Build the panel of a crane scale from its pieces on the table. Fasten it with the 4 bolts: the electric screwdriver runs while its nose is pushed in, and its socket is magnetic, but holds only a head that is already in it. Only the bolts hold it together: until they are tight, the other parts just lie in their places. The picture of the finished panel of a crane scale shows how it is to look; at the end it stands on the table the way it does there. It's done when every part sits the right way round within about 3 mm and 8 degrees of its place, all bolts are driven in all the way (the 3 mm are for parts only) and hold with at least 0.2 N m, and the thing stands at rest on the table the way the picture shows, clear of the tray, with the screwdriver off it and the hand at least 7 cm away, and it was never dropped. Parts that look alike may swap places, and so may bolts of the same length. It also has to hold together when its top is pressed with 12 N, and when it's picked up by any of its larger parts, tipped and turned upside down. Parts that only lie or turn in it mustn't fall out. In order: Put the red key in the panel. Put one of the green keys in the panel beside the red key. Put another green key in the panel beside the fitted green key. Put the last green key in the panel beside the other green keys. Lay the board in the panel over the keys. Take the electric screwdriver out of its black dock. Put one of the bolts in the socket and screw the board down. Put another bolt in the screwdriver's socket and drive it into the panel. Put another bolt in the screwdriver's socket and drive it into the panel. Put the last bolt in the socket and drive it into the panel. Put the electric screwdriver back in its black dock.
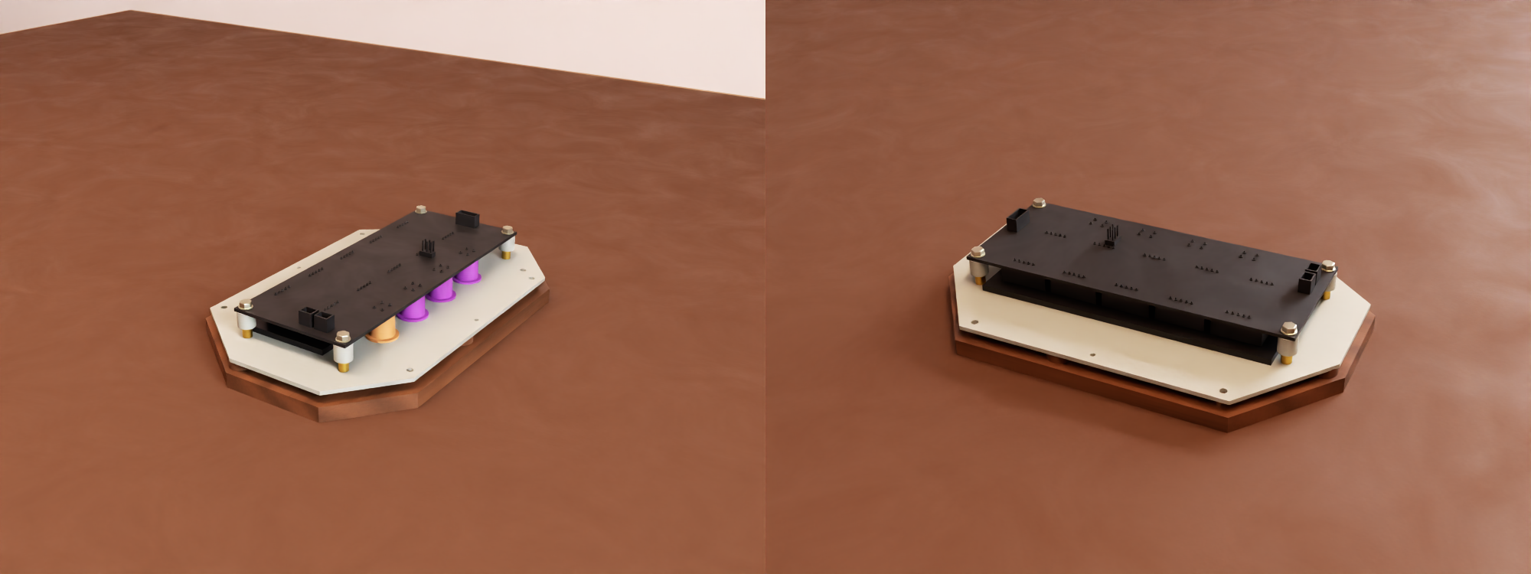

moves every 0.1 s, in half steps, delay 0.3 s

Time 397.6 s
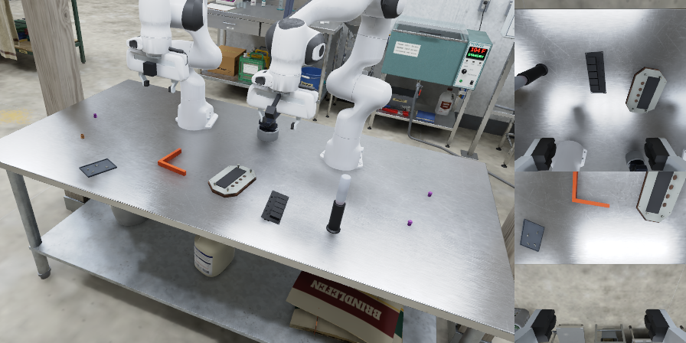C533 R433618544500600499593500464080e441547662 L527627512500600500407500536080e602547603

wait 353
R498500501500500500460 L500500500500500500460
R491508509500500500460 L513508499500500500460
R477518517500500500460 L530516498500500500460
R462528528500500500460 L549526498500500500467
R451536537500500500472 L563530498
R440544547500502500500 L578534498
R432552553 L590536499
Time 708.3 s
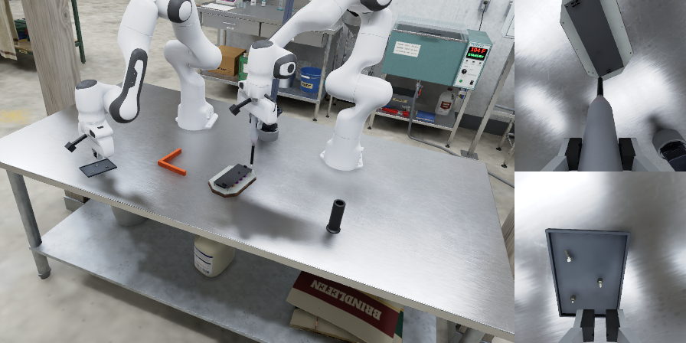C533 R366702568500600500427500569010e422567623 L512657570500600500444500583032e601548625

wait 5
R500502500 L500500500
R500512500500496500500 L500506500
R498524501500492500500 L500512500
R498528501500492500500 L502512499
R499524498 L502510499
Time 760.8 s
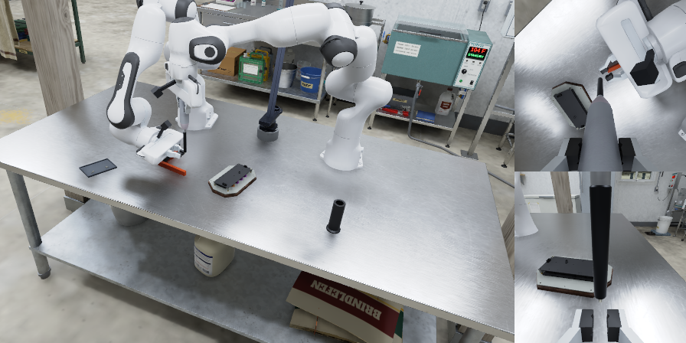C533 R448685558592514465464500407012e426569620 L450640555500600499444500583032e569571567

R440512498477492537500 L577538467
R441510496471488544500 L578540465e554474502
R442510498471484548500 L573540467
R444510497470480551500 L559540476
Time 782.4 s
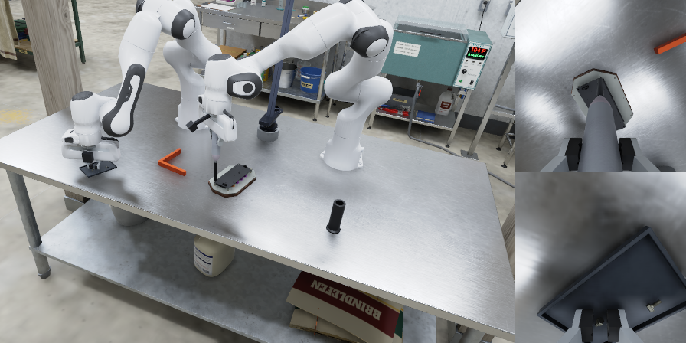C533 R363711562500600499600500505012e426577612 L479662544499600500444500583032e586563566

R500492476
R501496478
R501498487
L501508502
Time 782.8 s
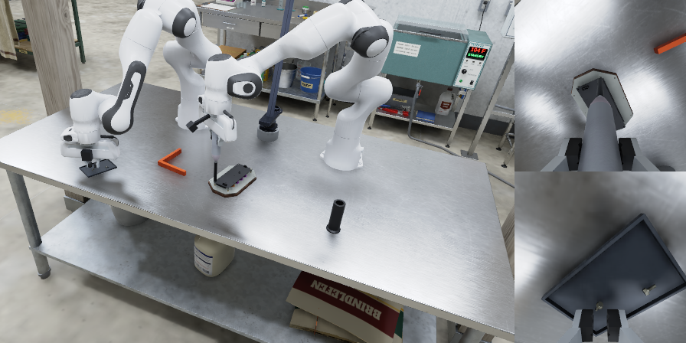C533 R363708560500600499600500505012e427576613 L479662544499600500444500583032e586563566

hold
hold
L502506499
hold
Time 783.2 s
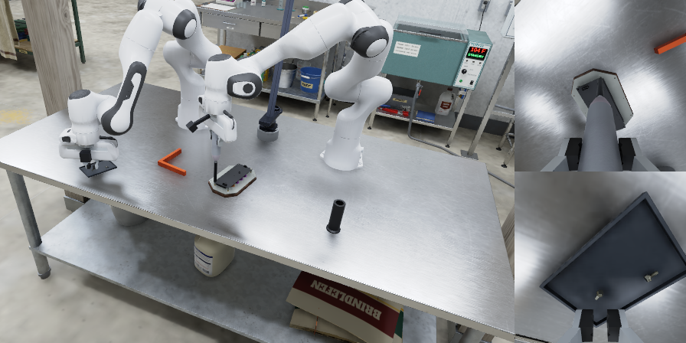C533 R363707557500600499600500505012e428577612 L479663544499600499444500583032e586563566

L500506500
hold
hold
hold
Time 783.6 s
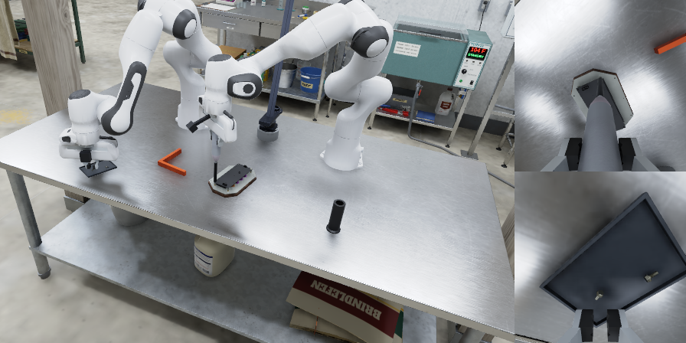C533 R363707557500600499600500505012e428577612 L479663544499600500444500583032e586563566

hold
hold
L501508502
hold
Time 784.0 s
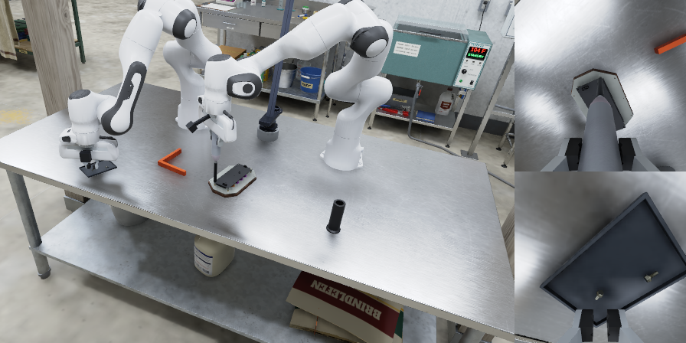C533 R363707557500600499600500505012e428577612 L479663544499600500444500583032e586563566

hold
hold
hold
hold
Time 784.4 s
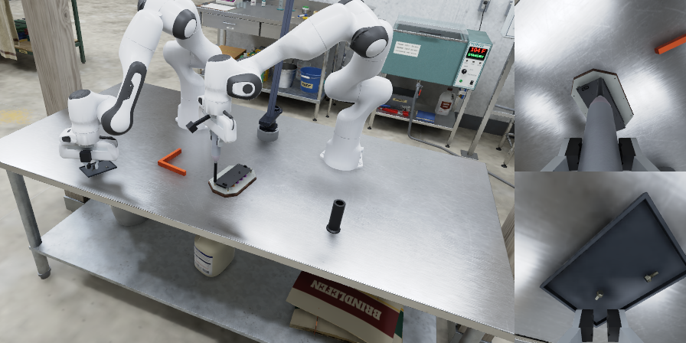C533 R363707557500600499600500505012e428577612 L479663544499600499444500583032e586563566

hold
hold
hold
hold
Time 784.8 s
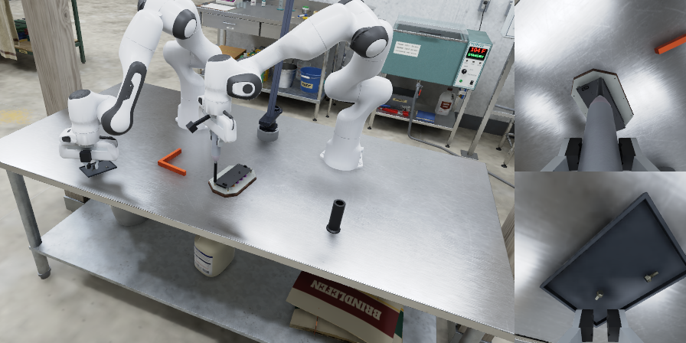C533 R363707557500600499600500505012e428577612 L479663544499600499444500583032e586563566

hold
hold
hold
hold
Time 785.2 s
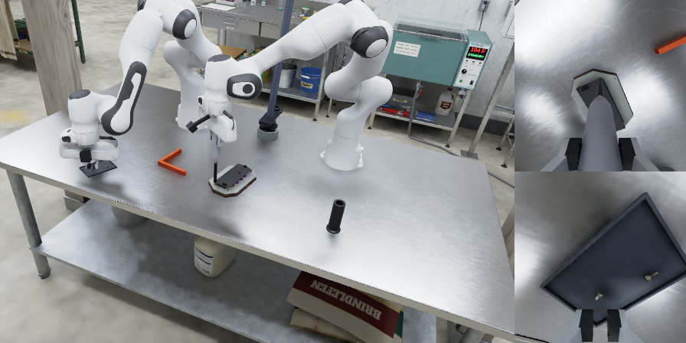C533 R363707557500600499600500505012e428577612 L479663544499600499444500583032e586563566

hold
L503502501
L503500501
L503498501
hold
L500500500499500498500
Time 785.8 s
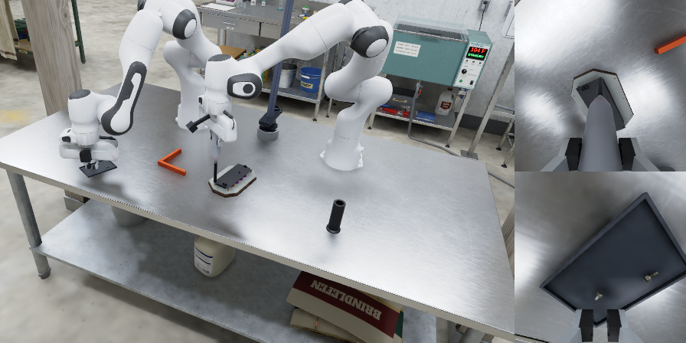C533 R363707557500600499600500505012e428577612 L479663544499600499444500583032e586563566

hold
hold
hold
hold
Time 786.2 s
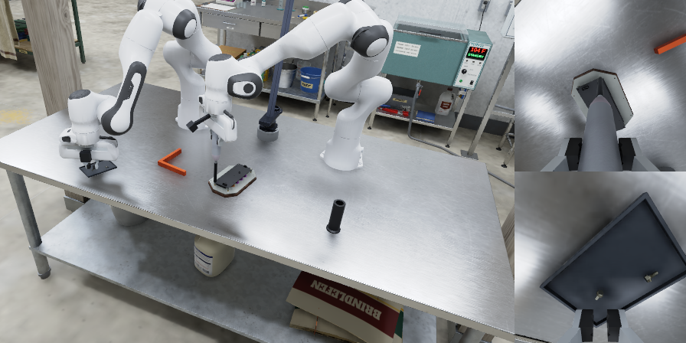C533 R363707557500600499600500505012e428577612 L479663544499600499444500583032e586563567

hold
hold
hold
hold
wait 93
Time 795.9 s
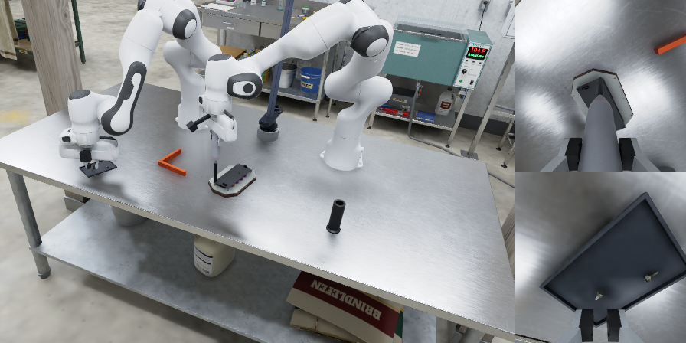C533 R363707557500600499600500505012e428577612 L479663544499600499444500583032e586563567

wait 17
R500498500500500500503
R500486500500502500500
R500474500500504500500
R500472500500514500495
R498480501500528500500
R497484499500534500500
R497486499500534500500
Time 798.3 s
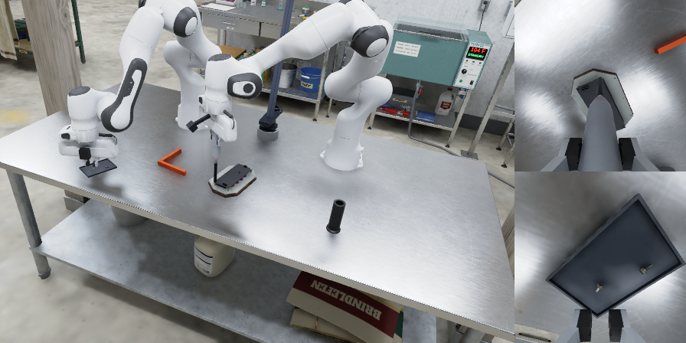C533 R363704557500600499600501502015e428575613 L479663544499600499444500583032e586563567

R496492500500534500500e515504495
R494500501500532500500
R495512502502520499500
R496516502
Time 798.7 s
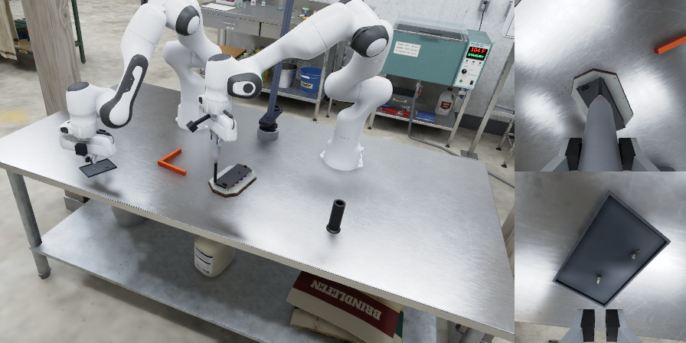C533 R362700557499600499597500478009e430573614 L479663544499600499444500583032e586563567

R498514501
hold
hold
hold
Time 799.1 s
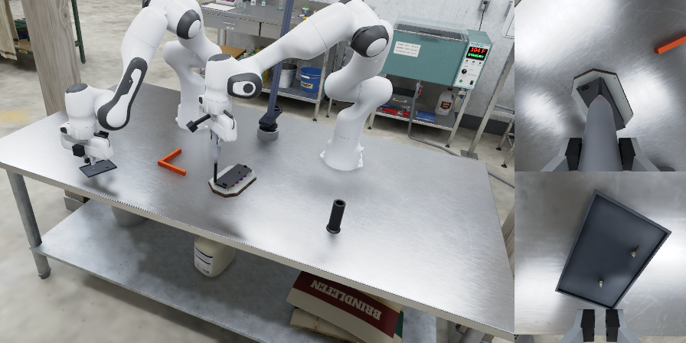C533 R362703558500600500594500466009e431576612 L479663544499600499444500583032e586563567

hold
hold
hold
hold
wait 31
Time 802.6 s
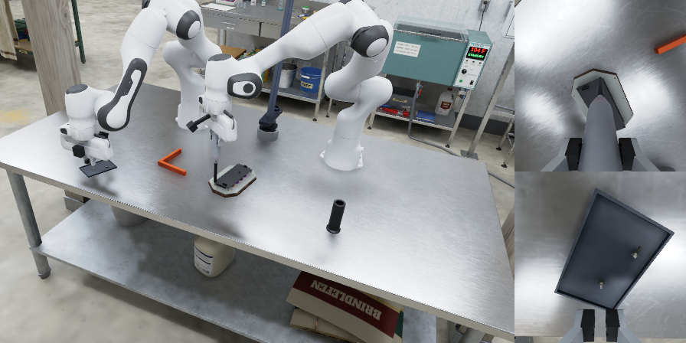C533 R362703558500600499594500466009e431576612 L479663544499600499444500583032e586563567

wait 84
R500510500
R502522499
R503528501
R500524500
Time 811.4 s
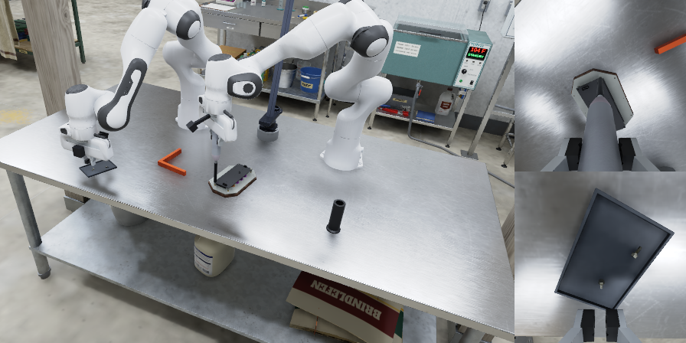C533 R362703558500600499594500466009e431576612 L479663544499600499444500583032e586563567

R498518501
R500512500
R500508500
R500506500
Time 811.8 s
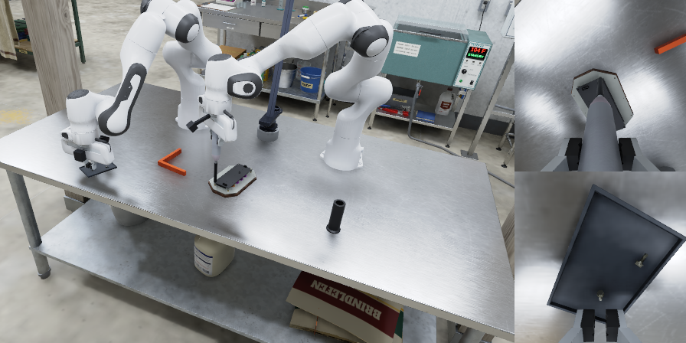C533 R362708558500600500594500466009e430579610 L479663544499600499444500583032e586563567

R500504500
R500504500
hold
R500504500
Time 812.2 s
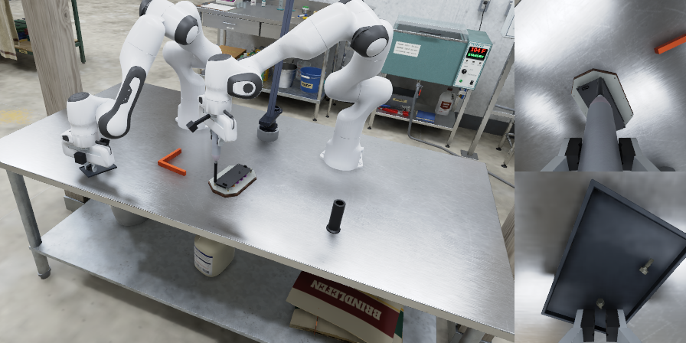C533 R362710558500600499594500466009e430580609 L479663544499600499444500583032e586563567

hold
R502504499
R502502499500500500490
hold
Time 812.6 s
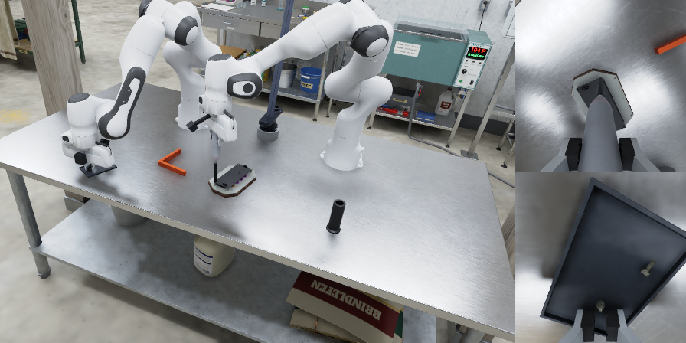C533 R362711558500600499594500466009e429580609 L479663544499600499444500583032e586563567

hold
hold
R498500501
hold
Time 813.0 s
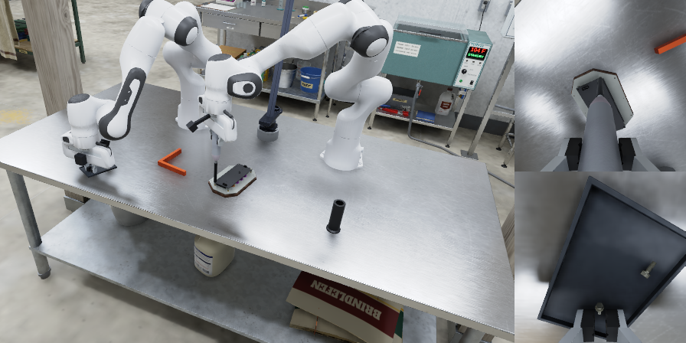C533 R362711558500600500594500466009e429581609 L479663544499600499444500583032e586563567

hold
hold
hold
hold
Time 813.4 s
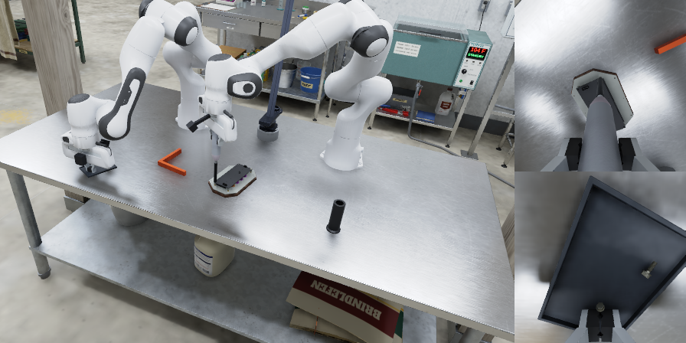C533 R362711558500600500594500466002e429581609 L479663544499600499444500583032e586563567

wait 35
R500496500
R500480500
R502460499
R506442499498504496500 L498498505497500497500
R517434499496512491500 L493500510493500494500
R537440499495524480500 L488500517488500492500
R555452500493532470500 L485502520487500491500
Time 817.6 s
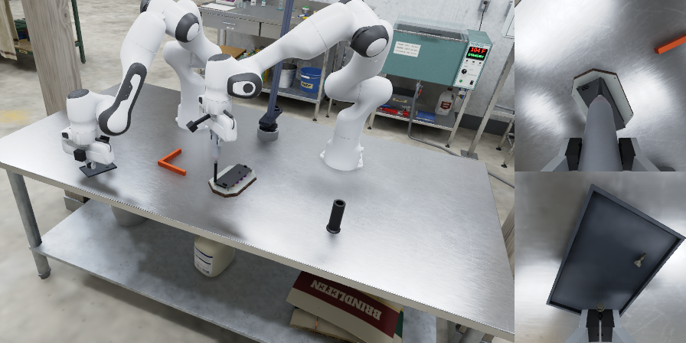C533 R362704558501600499594499465002e431576612 L479663544500600498444501583032e586563567

R570466499494538463500 L484502523484502490500
R576474499496540458500e500474529 L484502523484502490500
R582482498500542456500 L486504522485500491500
R584486497501542453500 L486504522485500491500
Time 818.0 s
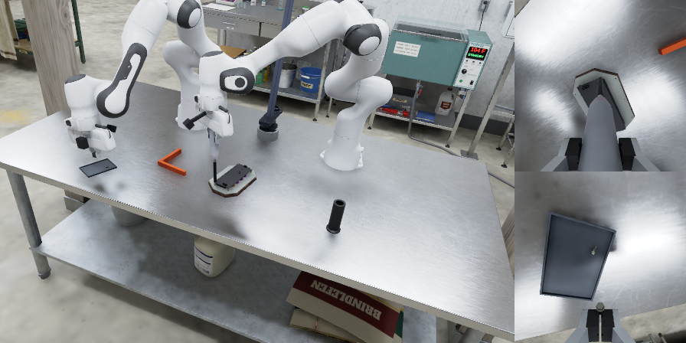C533 R371694558515599493584483449002e431569619 L476663548506599490444512582032e582563569

R584488497505540452500 L486506522485500491500
R583490500506538451500 L487506519488500492500
R583492500510538449500 L489506518488502492500
R584494497512536449500 L489506518490502493500
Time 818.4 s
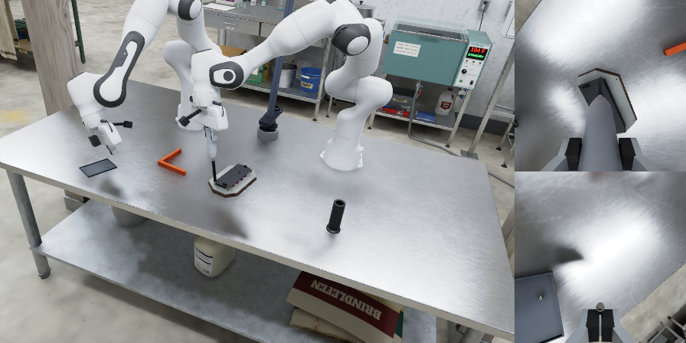C533 R388690557542589483556461427002e431564625 L473664553514597478446526580032e576564572

R583492495514532448500 L491504513491500495500
R582492498516530447500 L495500509497500497500
R579494500518528448500 L496494506497500499500
R575494501519524450500 L496488506499500498500
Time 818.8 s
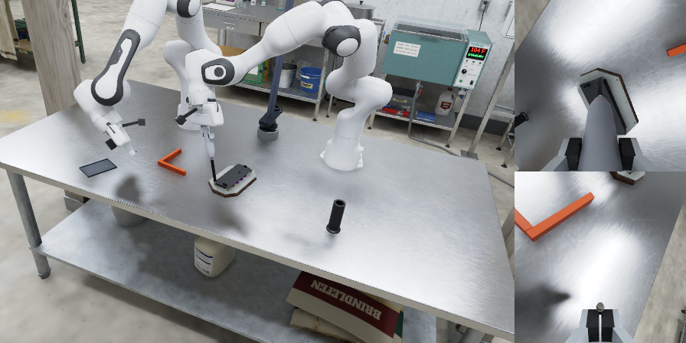C533 R409688557567569474513454412002e429563626 L470665557520593469448537577032e569567574

R571496501520518452500 L495478509
R566498501519516454500 L493468508
R562496501518514457500 L489456505501500502500e509492505
R557496501517510460500 L484446498506500504500
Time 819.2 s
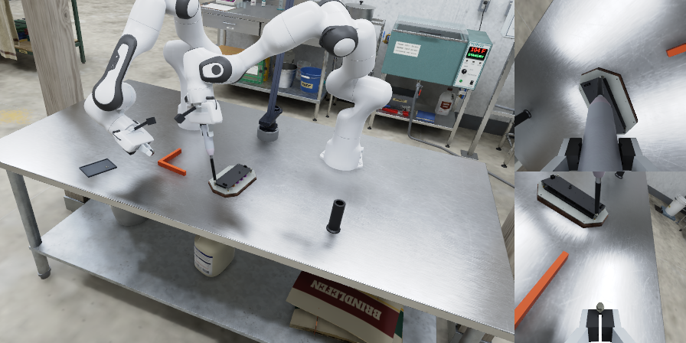C533 R423687557581549468485466407002e428564625 L470664558521592468448538576032e569566574

R557496501518508461500e503520477 L473438494515500509500
R557498501516506467500 L463434495522500514500
R560498502513504475500 L452434495526500519500
R553498500508504483500 L449434494526500519500
